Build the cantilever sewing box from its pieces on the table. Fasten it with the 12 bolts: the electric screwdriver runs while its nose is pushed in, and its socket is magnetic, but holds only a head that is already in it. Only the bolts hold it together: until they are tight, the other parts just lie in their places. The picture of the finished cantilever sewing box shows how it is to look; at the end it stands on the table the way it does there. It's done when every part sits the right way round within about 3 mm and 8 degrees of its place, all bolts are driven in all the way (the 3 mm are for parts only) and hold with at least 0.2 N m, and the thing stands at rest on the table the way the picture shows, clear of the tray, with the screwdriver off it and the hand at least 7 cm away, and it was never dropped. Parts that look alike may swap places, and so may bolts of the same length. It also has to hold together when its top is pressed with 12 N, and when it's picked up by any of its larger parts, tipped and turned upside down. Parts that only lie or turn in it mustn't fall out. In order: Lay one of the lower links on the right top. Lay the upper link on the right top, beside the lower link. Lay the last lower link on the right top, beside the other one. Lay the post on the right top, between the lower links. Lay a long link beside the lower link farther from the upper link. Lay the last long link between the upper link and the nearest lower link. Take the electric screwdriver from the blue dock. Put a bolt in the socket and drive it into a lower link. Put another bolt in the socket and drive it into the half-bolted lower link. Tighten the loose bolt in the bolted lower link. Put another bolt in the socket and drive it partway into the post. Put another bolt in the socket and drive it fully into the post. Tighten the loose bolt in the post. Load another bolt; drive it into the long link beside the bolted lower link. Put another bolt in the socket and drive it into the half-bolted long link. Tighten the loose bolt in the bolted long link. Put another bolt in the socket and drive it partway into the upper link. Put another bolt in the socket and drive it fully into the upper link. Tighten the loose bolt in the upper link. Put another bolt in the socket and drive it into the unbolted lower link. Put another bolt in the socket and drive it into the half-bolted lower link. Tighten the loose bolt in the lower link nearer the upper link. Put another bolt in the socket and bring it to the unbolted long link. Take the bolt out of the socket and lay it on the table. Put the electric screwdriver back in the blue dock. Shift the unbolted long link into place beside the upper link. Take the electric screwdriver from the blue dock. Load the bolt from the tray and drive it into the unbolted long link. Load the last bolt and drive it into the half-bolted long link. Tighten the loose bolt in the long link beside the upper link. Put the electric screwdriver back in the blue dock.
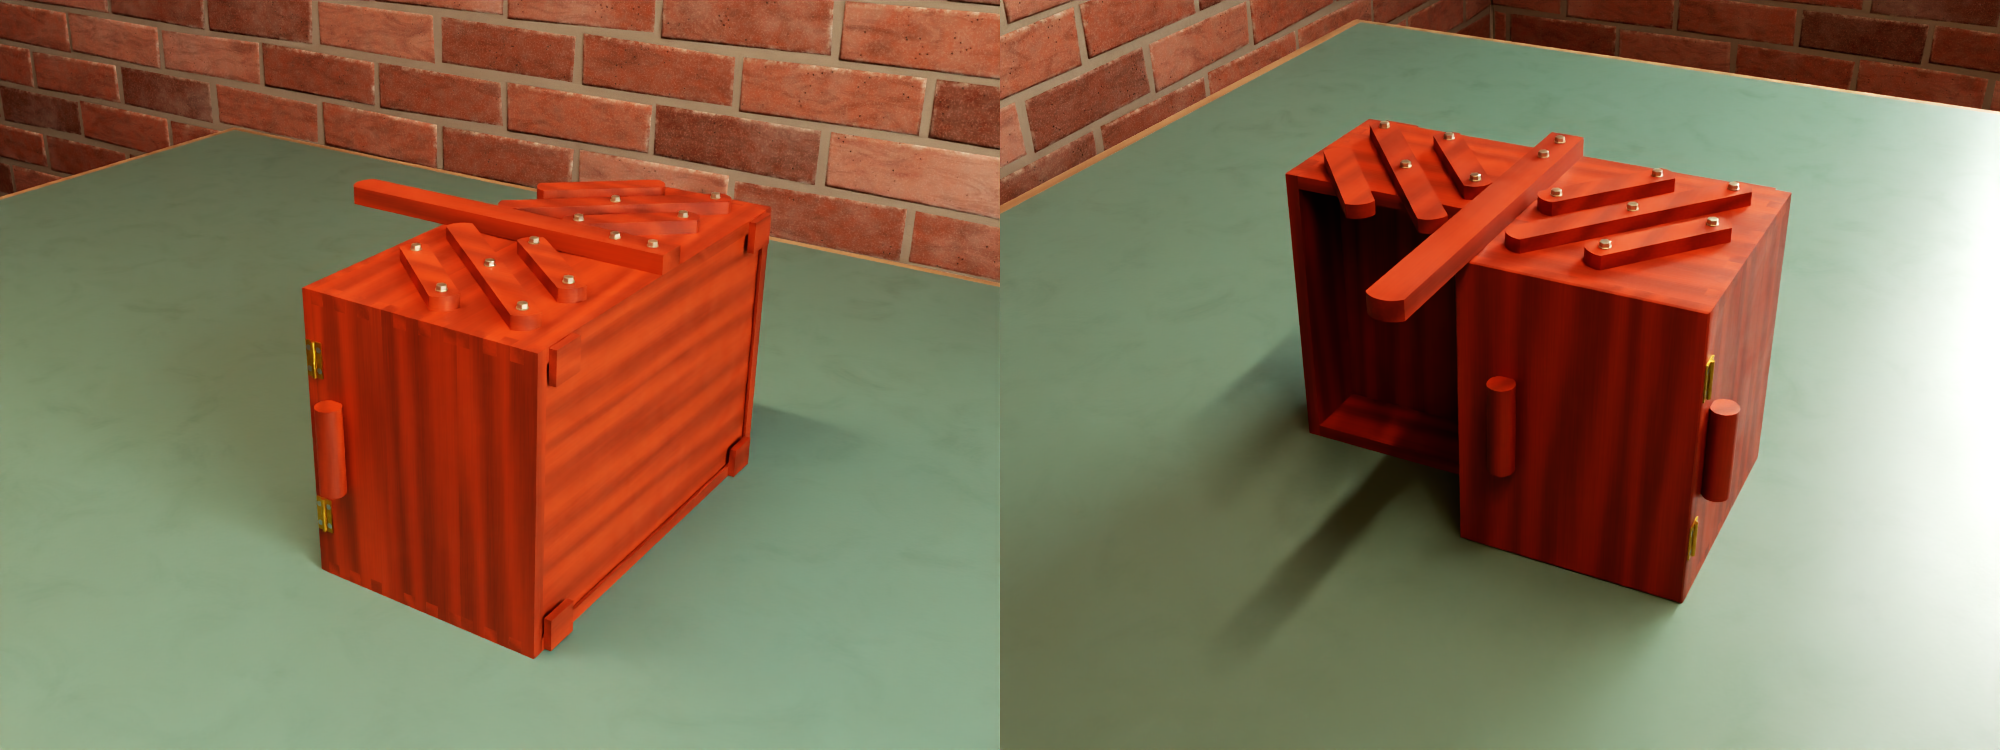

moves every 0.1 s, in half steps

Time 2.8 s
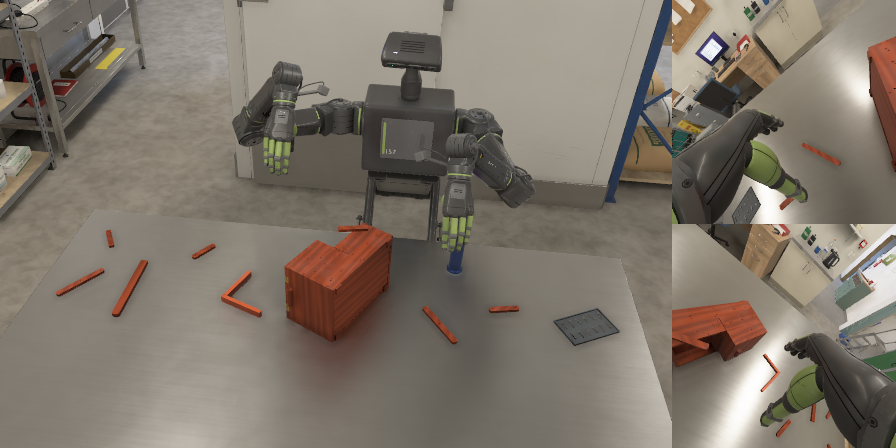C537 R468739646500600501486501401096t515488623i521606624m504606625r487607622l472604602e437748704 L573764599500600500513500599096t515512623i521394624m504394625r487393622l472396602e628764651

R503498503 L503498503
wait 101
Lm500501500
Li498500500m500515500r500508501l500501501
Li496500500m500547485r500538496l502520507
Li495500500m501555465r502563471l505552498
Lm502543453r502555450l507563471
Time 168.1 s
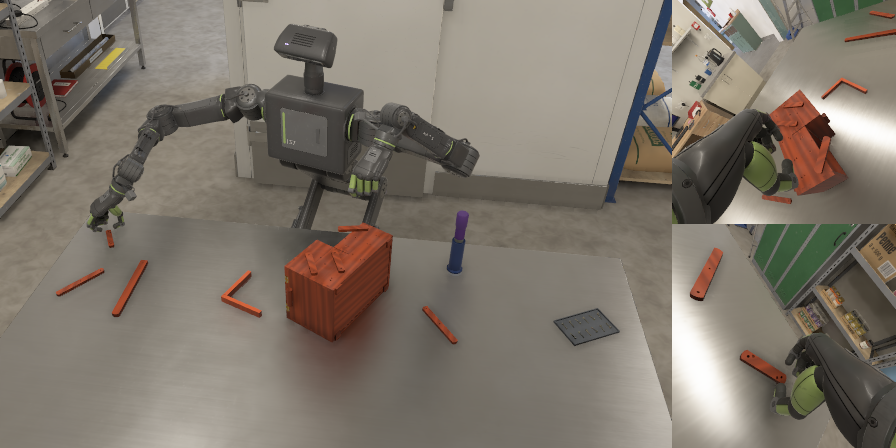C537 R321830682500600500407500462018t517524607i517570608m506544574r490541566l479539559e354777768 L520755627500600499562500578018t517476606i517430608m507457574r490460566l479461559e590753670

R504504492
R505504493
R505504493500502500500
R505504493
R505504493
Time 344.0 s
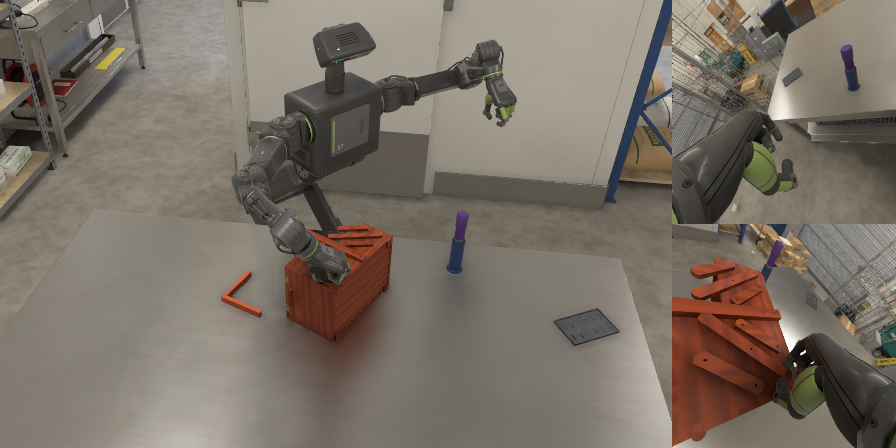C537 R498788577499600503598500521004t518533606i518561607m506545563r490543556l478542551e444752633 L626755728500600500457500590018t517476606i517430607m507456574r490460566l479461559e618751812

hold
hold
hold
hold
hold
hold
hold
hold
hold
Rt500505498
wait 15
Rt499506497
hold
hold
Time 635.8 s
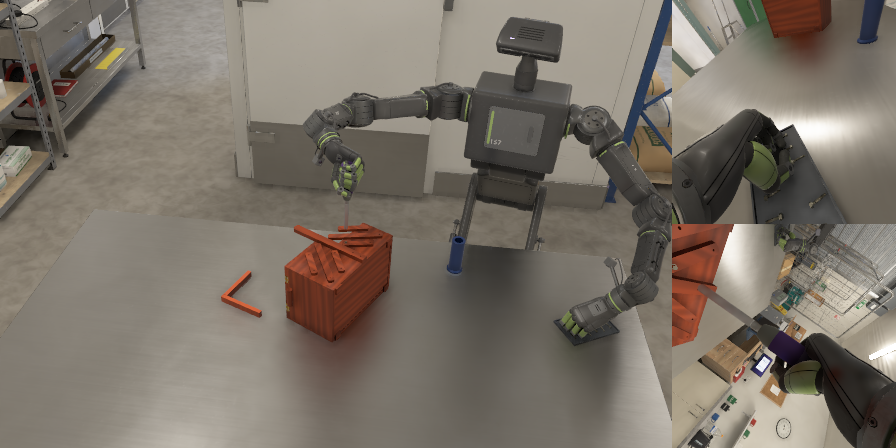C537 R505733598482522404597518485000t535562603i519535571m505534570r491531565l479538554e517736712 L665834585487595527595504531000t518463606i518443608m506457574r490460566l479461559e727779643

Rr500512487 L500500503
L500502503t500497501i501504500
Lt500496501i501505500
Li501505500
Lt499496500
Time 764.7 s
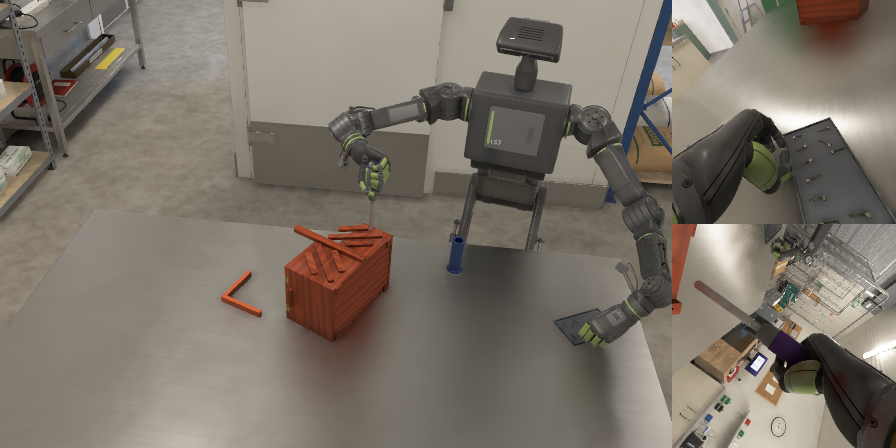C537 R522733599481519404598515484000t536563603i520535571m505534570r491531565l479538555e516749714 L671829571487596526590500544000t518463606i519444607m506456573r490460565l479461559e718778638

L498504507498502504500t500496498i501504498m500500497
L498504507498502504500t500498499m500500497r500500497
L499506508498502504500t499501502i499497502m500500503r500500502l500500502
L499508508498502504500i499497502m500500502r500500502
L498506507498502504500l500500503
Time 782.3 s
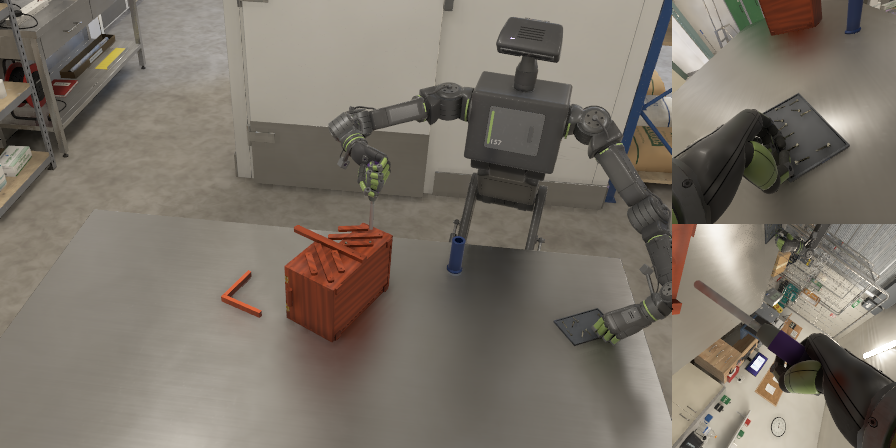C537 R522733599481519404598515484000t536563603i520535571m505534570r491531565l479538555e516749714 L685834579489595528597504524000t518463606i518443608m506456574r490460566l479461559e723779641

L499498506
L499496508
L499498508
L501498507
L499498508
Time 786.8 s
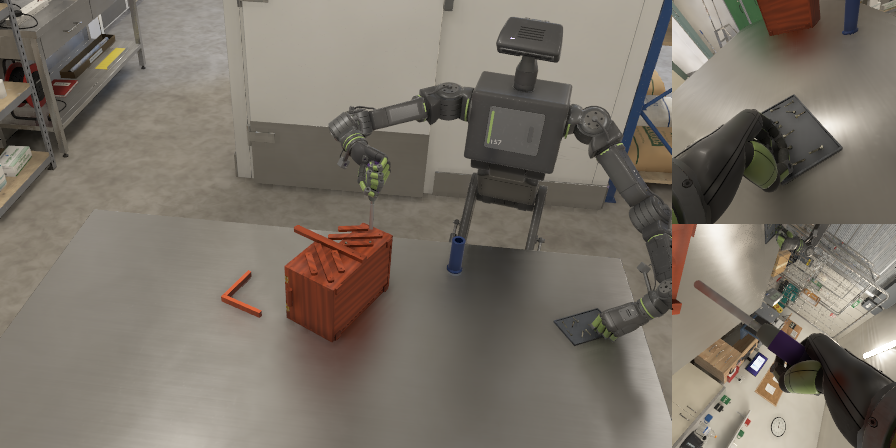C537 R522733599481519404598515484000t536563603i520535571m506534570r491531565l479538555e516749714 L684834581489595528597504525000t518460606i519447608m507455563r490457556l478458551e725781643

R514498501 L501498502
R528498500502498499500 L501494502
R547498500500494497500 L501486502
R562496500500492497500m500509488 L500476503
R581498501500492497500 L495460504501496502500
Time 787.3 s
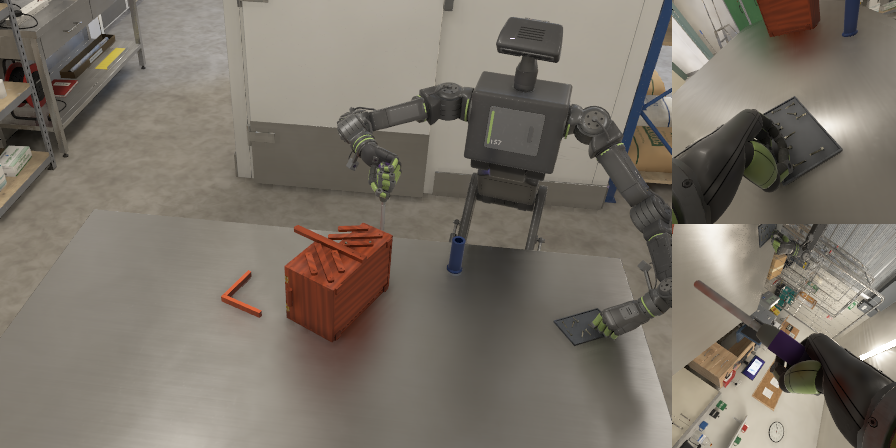C537 R529734598484519403598514487000t536563603i520535571m506534570r491531565l479538555e517750714 L684833581489595528597504524000t518460606i519447608m507455563r490457556l478458551e726780644

R591498500499490496500 L491446508504488505500
R594498500501490494500 L482450512510478510500
R592498499501490494500 L474466519519470513500
R594498498499490496500m499509489 L468476521520466515500
R593498496499490496500 L470480520520464515500
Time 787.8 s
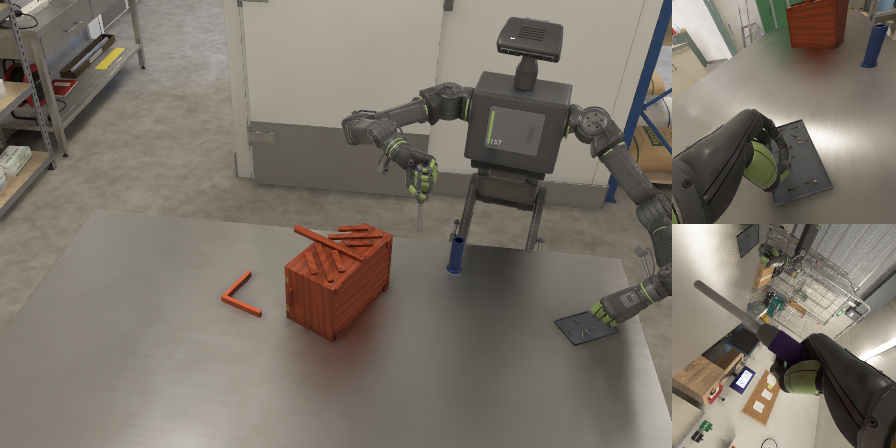C537 R556734597494519402599509496000t536563603i520535571m506534570r491531565l479538555e519751710 L678821585474590534589508545000t518460606i519447608m507455563r490457556l478458551e733782649

R593496496502488496500 L468480521520464515500
R590498499502488496500 L468482521518466516500
R592498499501490494500 L468482521518464516500
R591500497499490496500 L468484524521464516500e527508532
R590498499499490496500 L466484525521466516500
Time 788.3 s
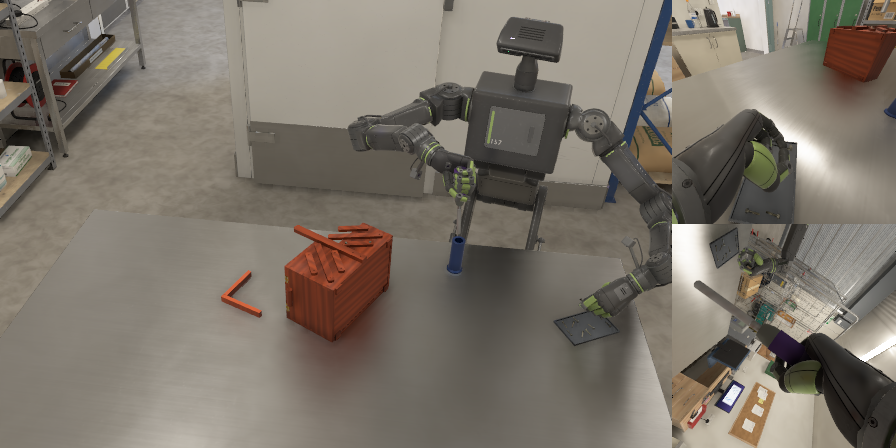C537 R579734595504519402600506505000t536563603i519535571m505534570r491531565l479538555e523750700 L669817590452580537570508571000t518460606i519447608m507455563r490457556l478458551e740786658

R591496500501490494500m500509488 L464484525521468519500
R594496500501490494500 L462484526521470522500
R592498499499490496500 L460486527521470522500
R592500499500490497500 L459486529520472525500
R592498499501490494500 L456486529520474527500
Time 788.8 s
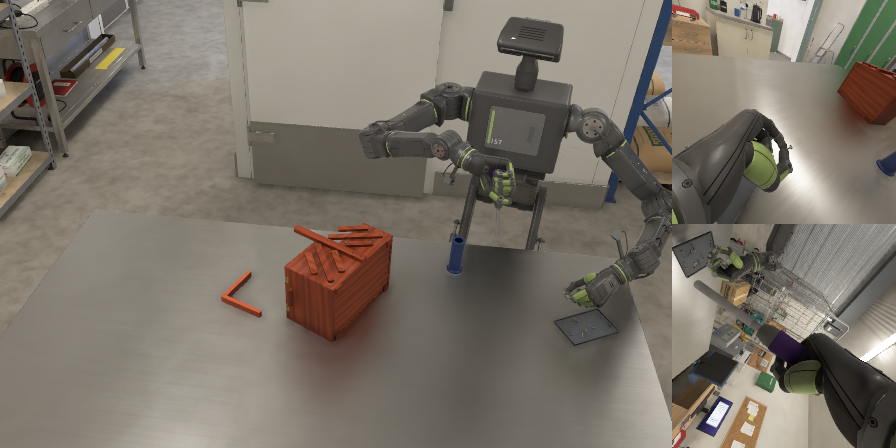C537 R608734593514518403599502515000t536563603i519535571m505534570r491531565l479538555e532749689 L657812597426559533543502590000t518460606i519447608m507455563r490457556l478458551e744789666

R590504499501488494500 L455490530520478530500
R587514498501486494500i502509487 L451494532518482534500
R564540499499484493500m501509489 L453496531517484536500
R541564502498480491500 L453496531517484536500i502511494
R518582503500480490500 L450496534518486537500
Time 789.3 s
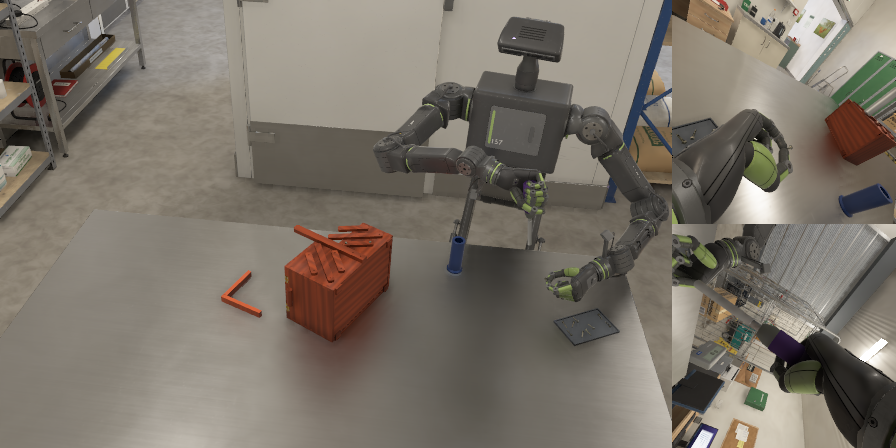C537 R628743592529516406596496529000t536563603i520536571m506534570r491531565l479538555e542758681 L645810604407527526526496596000t518460606i519447608m507455563r490457556l478458551e741799676

R507584505500480490500l500501499 L449496532517486536500t502487492
R501566504499486493500 L456490526511488529500
R503538503500492497500 L467484520508492522500t502487491
R504518505 L482482512505496512500
R503510503m500509489l501500500 L492484506e505496493
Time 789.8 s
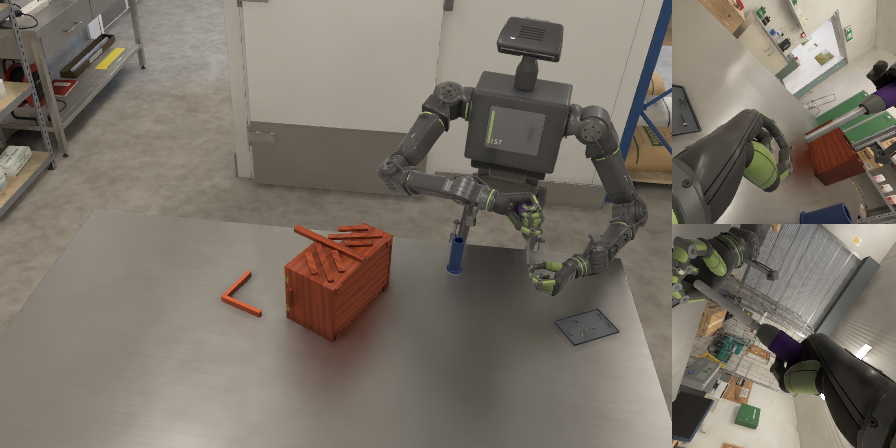C537 R630758593540514409592491539000t536563603i520536571m506534570r491531565l478539554e547774684 L635807610402502519519491598000t518460606i520448608m507455563r490457556l478458551e733808684

R503506503 L498488501
R500502503 L498492501
Rm499509489
hold
Rl501499500 L498496504
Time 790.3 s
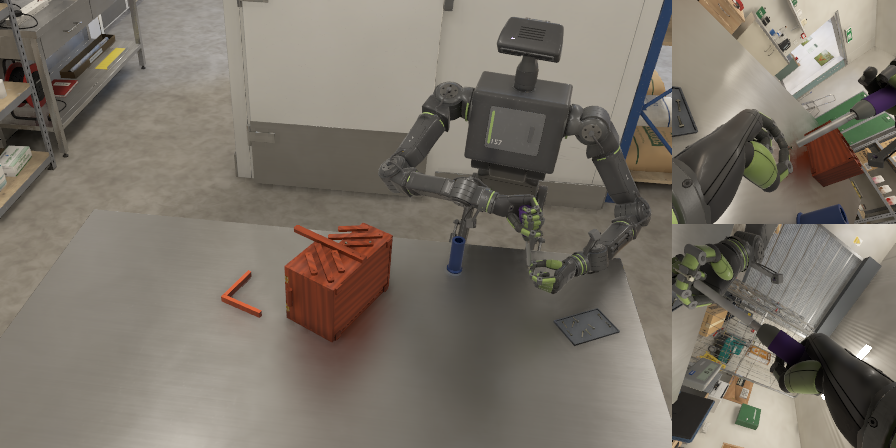C537 R630760593540514409592491539000t536563603i520536571m505534570r491531565l479538554e547774684 L634805610402502519519491598000t518460606i520448608m507455563r490457556l478458551e734807683

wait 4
Rl501500501
hold
hold
hold
R500498503i501508486m500509489l501501500
hold
hold
Li501510494
hold
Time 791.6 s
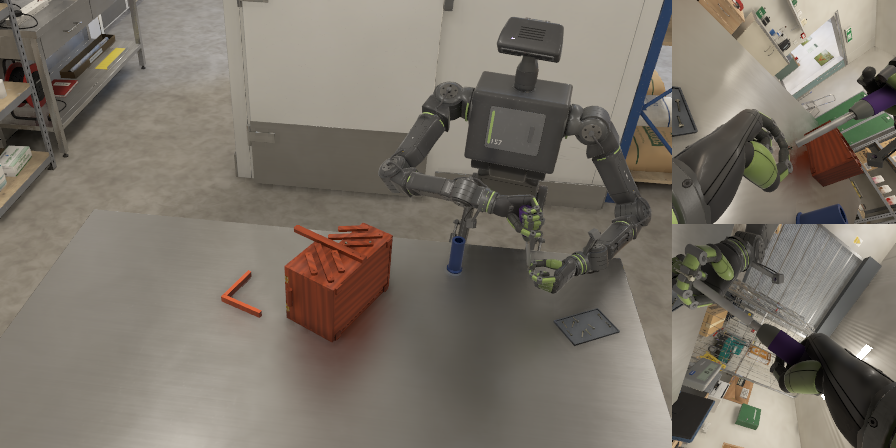C537 R630760593540514409592491539000t536563603i520535571m505534570r491531565l479538555e547774684 L634805610402502519519491598000t518459606i520447608m507455563r490457556l478458551e734807683

hold
L498498501i501511493
Lt502489494i502512491
Li502512493
hold
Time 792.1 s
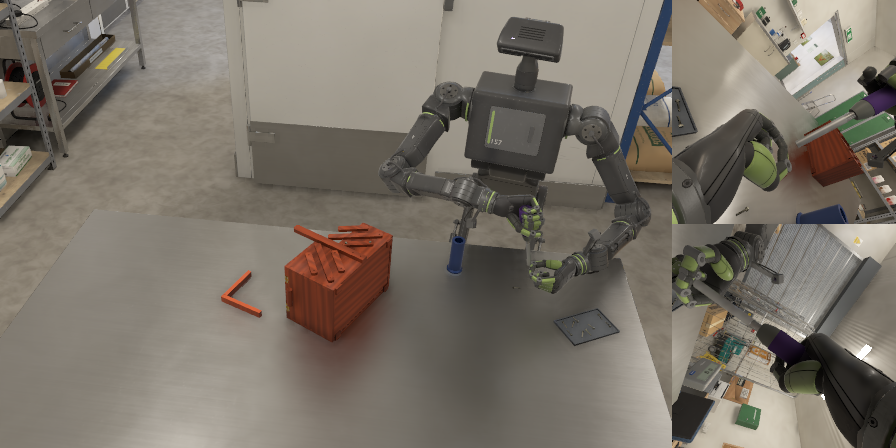C537 R630760593540514409592491539000t536563603i520535571m505534570r491531565l479538555e547774684 L634805610402502519519491598000t517458605i519449607m507455563r490457556l478458551e734807683

hold
Rm501509489 Lt503488493i503511492
L500498503
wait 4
Rm500509488
hold
Rr499512487
hold
Rm499509489
hold
hold
hold
Ri502509487
Rl501500500
L500494503
L501490502
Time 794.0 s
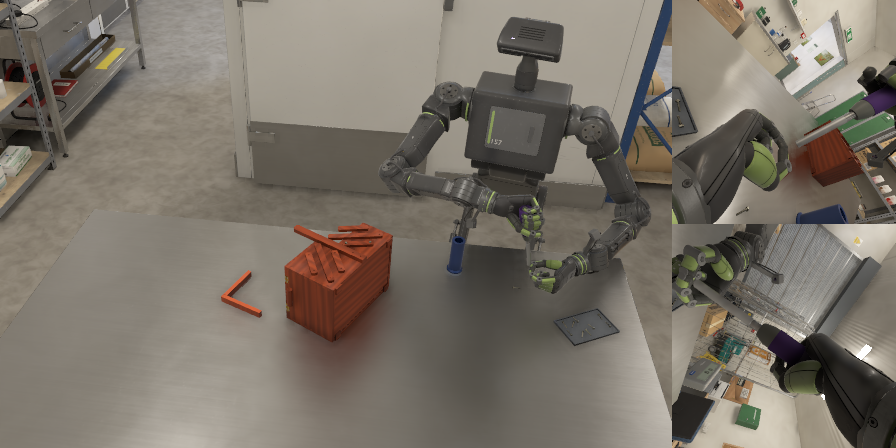C537 R630760593540514409592491539000t536563603i520536571m505534570r491531565l479538555e547774684 L634805610402502519519491598000t517458605i519450608m507455563r490457556l478458551e734807683

L500488500
L498488501
Rm500509489 L498490501
hold
L497494503
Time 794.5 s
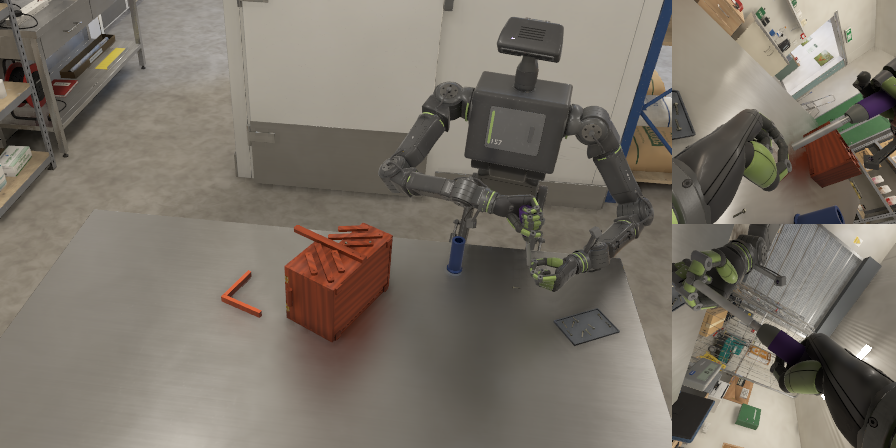C537 R630760593540514409592491539000t536563603i520536571m505534570r491531565l479538555e547774684 L634803609402502519519491598000t517458605i519450608m507455563r490457556l478458551e735806682

L497494503
L497494503
L498492504
hold
hold
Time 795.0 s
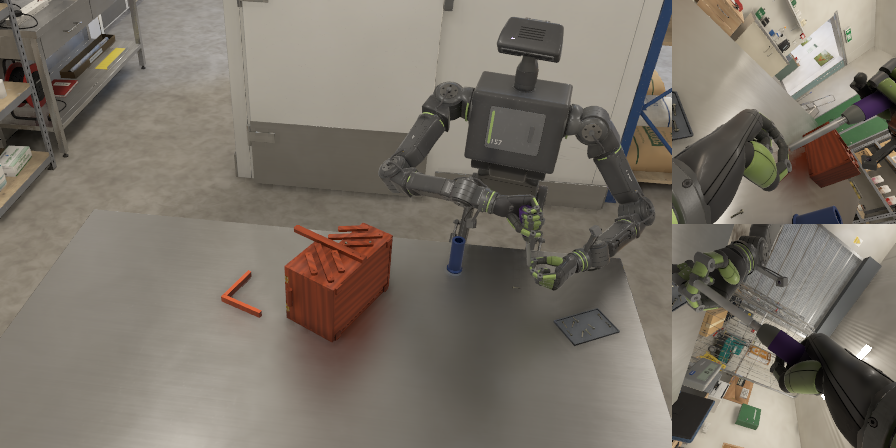C537 R630760593540514409592491539000t536563603i520536571m505534570r491531565l479538555e547774684 L634801609402502519519491598000t517458605i519450608m507455563r490457556l478458551e736805681

hold
hold
hold
hold
Rm501509488
hold
hold
hold
hold
Ri501509486m500509489
Rr498511486
hold
Rm499509489
hold
hold
hold
hold
hold
hold
Rr499512487
hold
Rm500509489
hold
hold
hold
hold
hold
hold
hold
Rm501509489
Rr499512487
hold
hold
hold
Rm500509489
hold
hold
hold
hold
Rm499509489
hold
hold
hold
hold
Ri502508487
hold
hold
hold
hold
Rm500509489
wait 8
Rr499512486
Rm501509488
hold
hold
R497494503
L500502503
R497492503m500509489 L500506503
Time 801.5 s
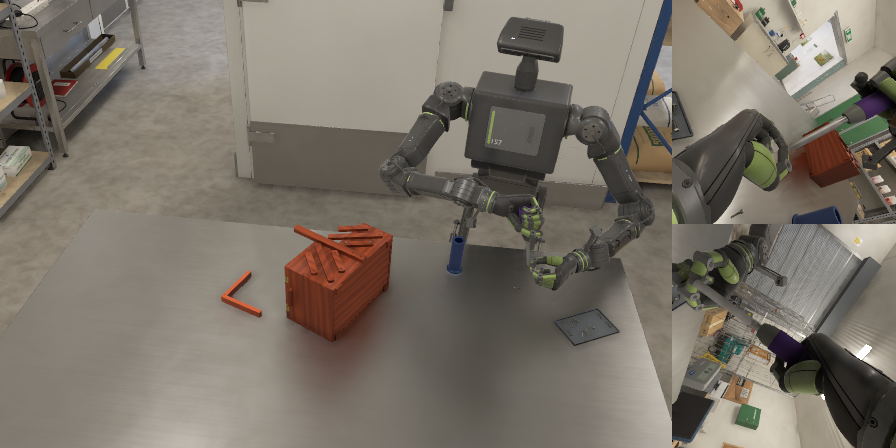C537 R630760593540514409592491539000t536563603i520535571m506534570r491531565l479538554e547774684 L634802610402502519519491598000t517458605i519450608m507455563r490457556l478458551e736805681

R497490503 L500508503
R497488503 L503508500497504497500
R494486505m499509489 L509506495494510492500
R486482511500500503500 L515496487487518485500
R474478519i501509486 L519490482484526477500
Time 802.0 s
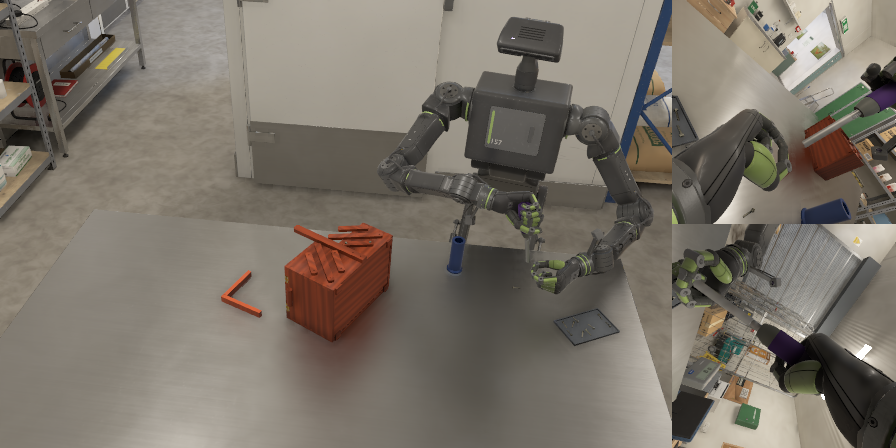C537 R629757593540514409592491539000t536563603i520535571m505534570r491531565l479538554e546772684 L635804609403506524524493597000t517458605i519450608m507455563r490457556l478458551e735805679

R457476530499500506500 L521488478482530476500
R447474539499500506500 L519488479481530474500
R442472543499500506500 L517486480481530474500
R443472544499500506500 L519488479481530474500
R446472542498500507500 L519488479481530474500
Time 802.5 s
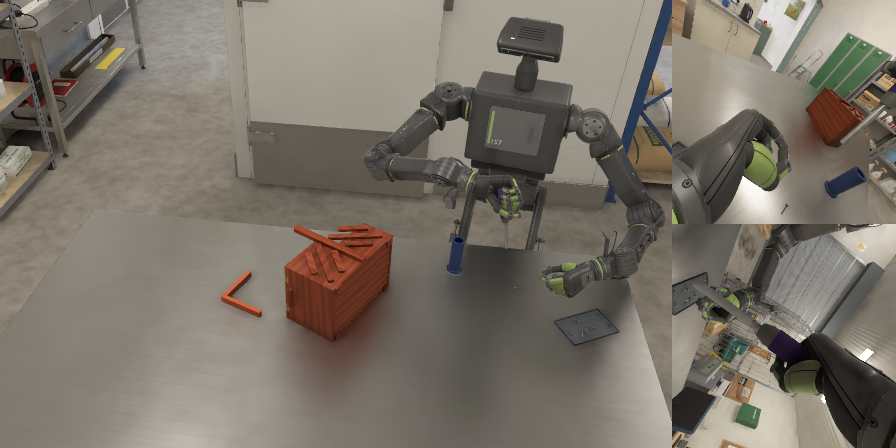C537 R615751603539515409592497539000t536563603i520535571m505534570r491531565l479538554e534768693 L642803603419535548551501586000t517458605i519450608m507455563r490457556l478458551e734796664

R446472542499500508500 L519488479480528473500
R445472543501500507500 L516488479479524471500
R443472544499500506500m500509489 L516488479478518467500
R445472543499500506500 L516488479476510465500
R445472543501500507500 L515488480476502465500
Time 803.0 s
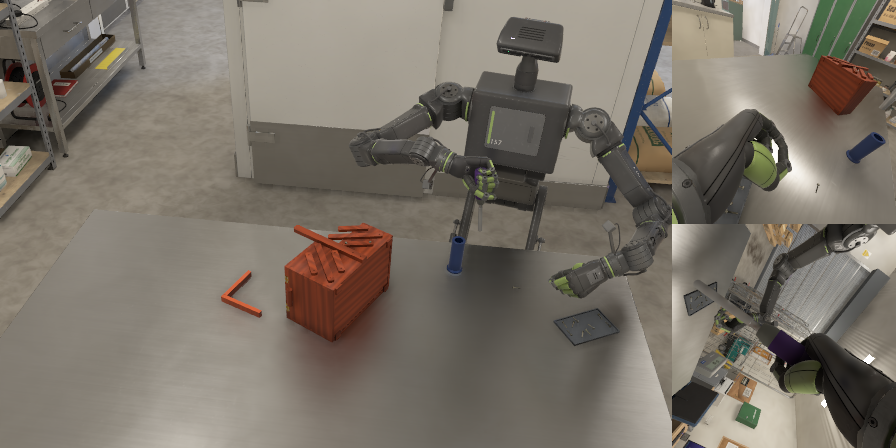C537 R602745613538516409592502538000t536563603i520536571m505534570r491531565l479538554e524764705 L647801597442562552567500574000t517458605i519450608m507455563r490457556l478458551e732786651

R445472540499500508500 L510490481478494467500
R443472542498500507500 L509492482478486467500
R443474542499498506500 L504494483477478469500
R445474543501498507500 L504496483479474471500
R443474542501500507500 L504498486479474471500
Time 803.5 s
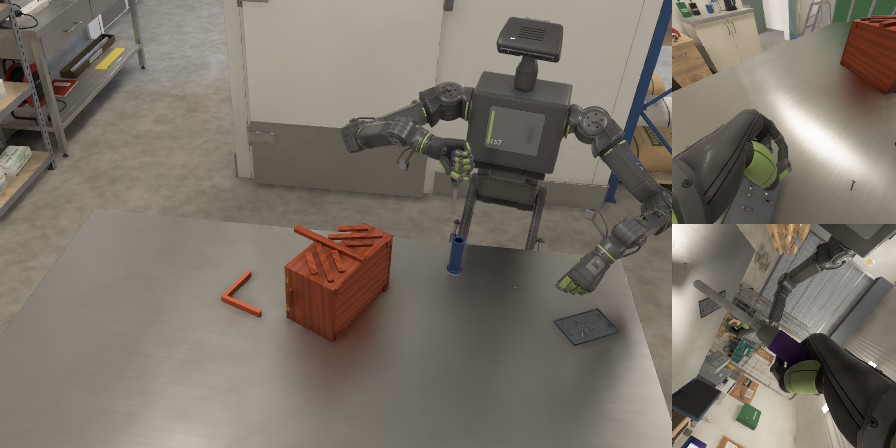C537 R585737625537517409592509539000t536563603i520536571m505534570r491531565l479538554e517760717 L650801590462588529555497583000t517458605i519450607m507455563r490457556l478458551e735779648

R447474539499500506500 L503504487480476475500
R452476537499500506500 L502518490483482480500
R460478530499500506500r498512487 L501526494489488486500
R471482521499500506500 L502528499
R483488514 L501522502
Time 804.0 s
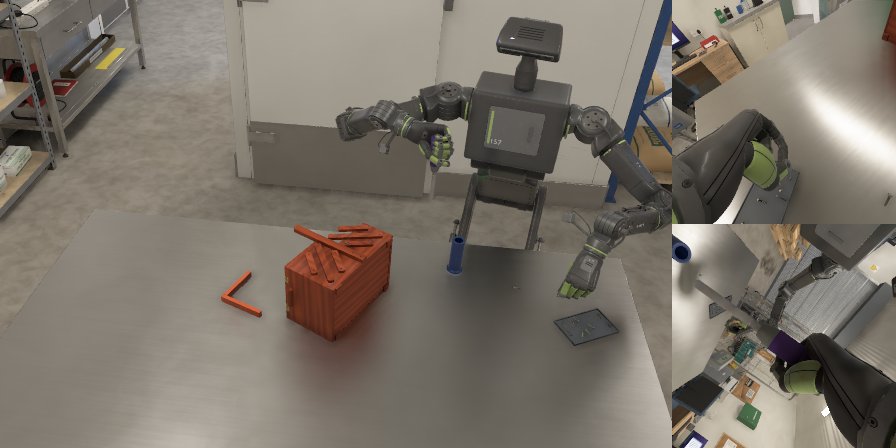C537 R573732634536518408591514539000t536563603i520536571m505534570r491531565l479538554e514756726 L651806587473596512542500591000t517458605i519450607m507455563r490457556l478458551e735779648

R494494508 L501512502
hold
hold
Rm501509489
hold
R503496503r499512487
Rm500509489
hold
hold
hold
hold
hold
hold
Ri502509487
hold
hold
hold
hold
Rm499509489
hold
hold
hold
Rm500509489l501500501
hold
hold
hold
hold
hold
Rl501500500
hold
hold
hold
hold
hold
hold
Ri501508487
hold
hold
Rm501509489
hold
hold
Rm500509489
hold
hold
hold
hold
hold
hold
hold
hold
hold
hold
Rm499509489
hold
hold
hold
Rm500509489
hold
Rr499512487
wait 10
Rm501509489
hold
hold
Rm500509489
hold
hold
Rl501500499
hold
hold
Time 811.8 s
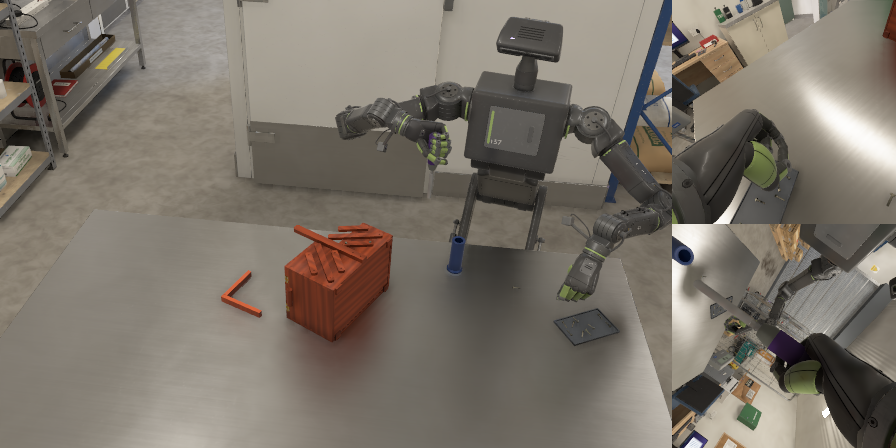C537 R572732635536518408591514539000t536563603i520536571m506534570r491531565l479538554e514756727 L651808587473596512542500591000t517458605i519450607m507455563r490457556l478458551e735779648

hold
hold
hold
hold
Rm499509489
Ri502508486l501501500
hold
hold
Rm500509489l501500501
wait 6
Rr498512487 L499500508500496500500t502490495i502509494m500499499r500499499
L497504521500492500500t502488493i502511492
L492512538500488500500t502490495i502509494
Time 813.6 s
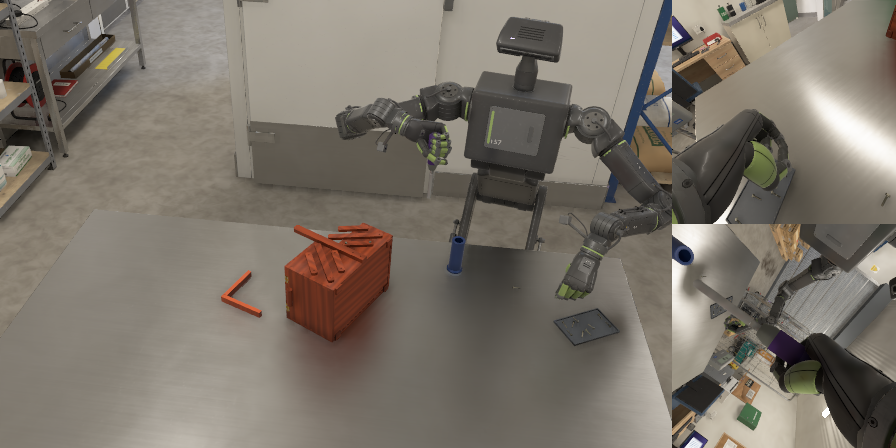C537 R572732635536518408591514539000t536563603i520536571m505534570r491531565l479538555e514756727 L650809590473596511538500592000t517458605i520450608m507454562r490456555l478458551e735780649

L488518551499484498500t502489494i502511493e510510515
L484522565500478500500t502491495i502509494m500501502r500501501l500500501
L478524578500474500500t501495497i501504496m500502506r500500503
L478526583502472499500t501504500i500495499m500502509r500502508l501502505
Ri501509487r499512487 L476526584500470500500t501503501i500495500m500501510r500503509l501502507
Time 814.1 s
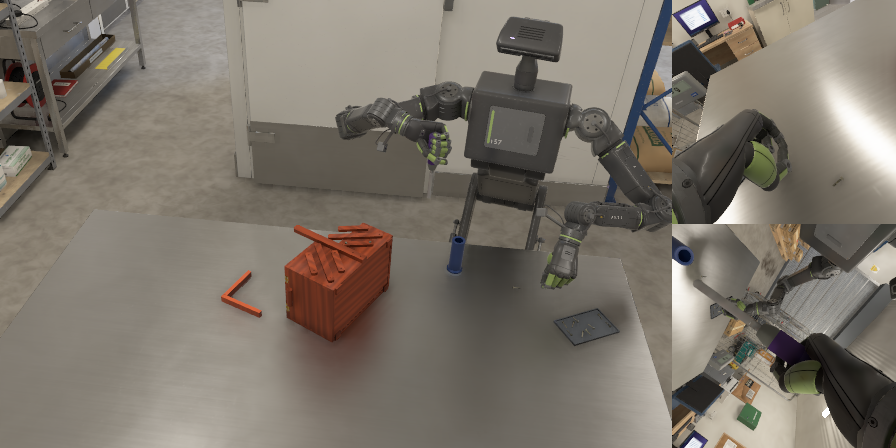C537 R573732635536518408591514539000t536563603i520536571m505534570r491531565l479538555e514756727 L646815607472596506519500598000t517458605i519448607m507456567r490457559l478459552e736786654

L478530580500472500500t501506501i499494500
L478534578502474499500i499496501l500501504
L484534560502480499500r500500501l500500502
Rm501509489 L493536532500490500500r500500501
L499536511500496500500l500500501
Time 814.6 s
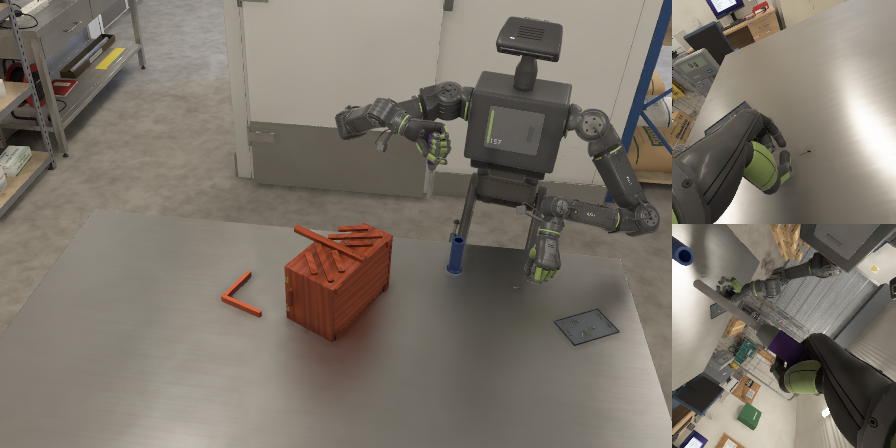C537 R572732635536518408591514539000t536563603i520536571m506534570r491531565l479538555e514756727 L641826623471596500499500600000t518464606i518442608m507456574r490460566l479461559e729798661

L501528504
Rl501499500 L501514502
Rm500509489
hold
hold
Rl501500500
hold
hold
hold
Rl501501500
Rm499509489
hold
hold
hold
hold
hold
hold
Rm500509489
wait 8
Ri502508486m501509489
hold
hold
hold
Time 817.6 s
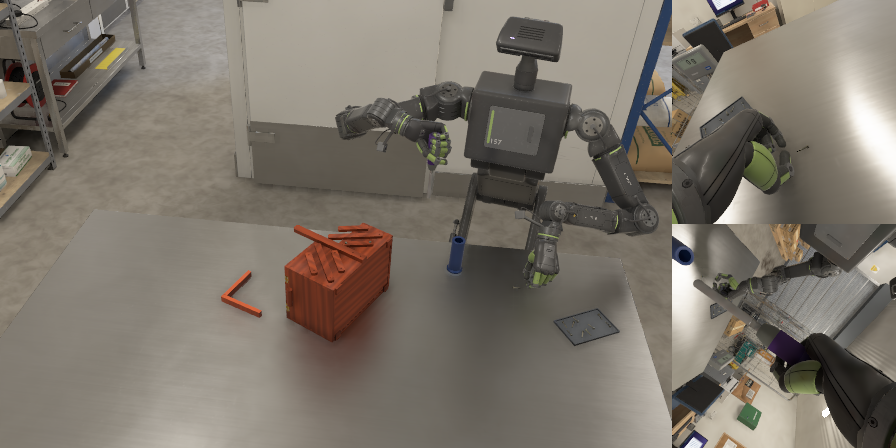C537 R572732635536518408591514539000t536563603i520536571m506534570r491531565l479538554e514756727 L641829623471596500498500600000t518464606i518442608m507456574r490460566l479461560e729799663

L501500502
L498500501
Rm500509489 L496502501
L496502501497500500500
L494502502497498500500
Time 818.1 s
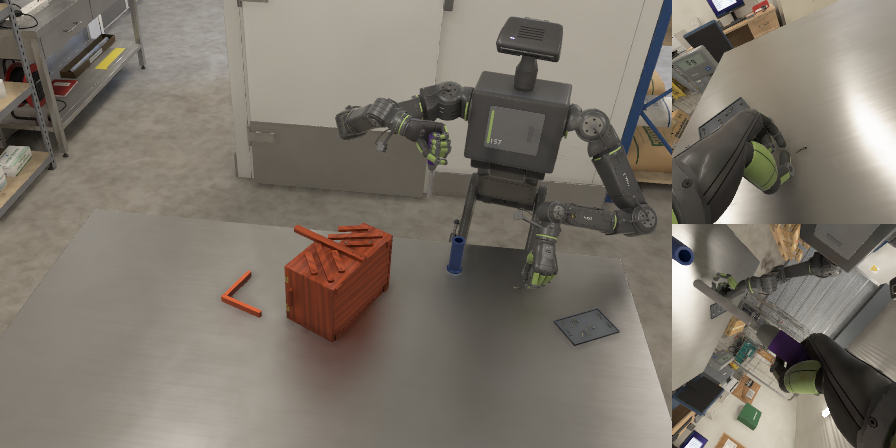C537 R572732635536518408591514539000t536563603i520536571m506534570r491531565l479538554e514756727 L640829623471596499498501600000t518464606i518442608m507456574r490460566l479461560e728800663

L493504501
Rm499509489 L493504501498498501500
L493504501
L491504502497498500500
L490504500
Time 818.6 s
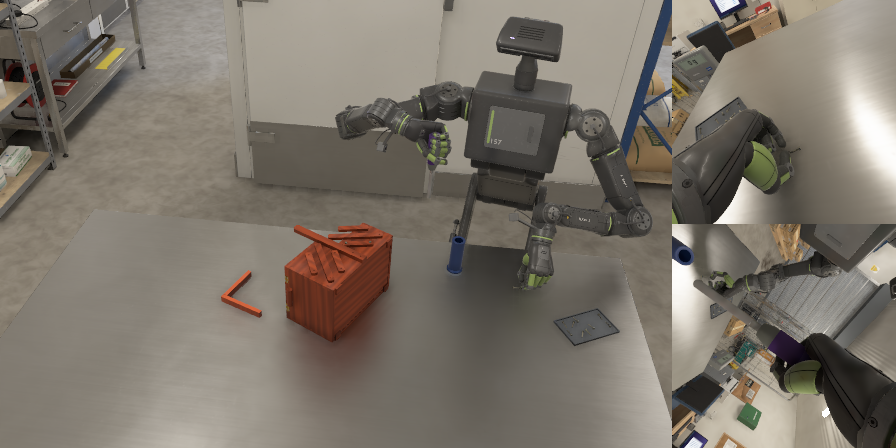C537 R572732635536518408591514539000t536563603i520536571m505534570r491531565l479538554e514756727 L638831623471596497496502600000t518464606i518442608m507456574r490460566l479461560e726802663

L492504499497498500500
L493504501e493502495
L494504502497498500500
L496506501
L497508503
